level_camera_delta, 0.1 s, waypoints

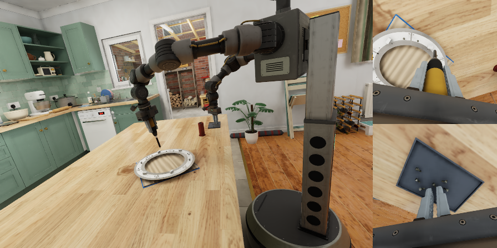R 176 412 1372, 4 100 3, -54 0 84, 8. L -226 271 944, 13 99 10, 63 -15 76, 30. Base. Camera 440, -4 28 96, 99 15 0

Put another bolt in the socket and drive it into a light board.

R500499500500499500501 L475499455496500505471
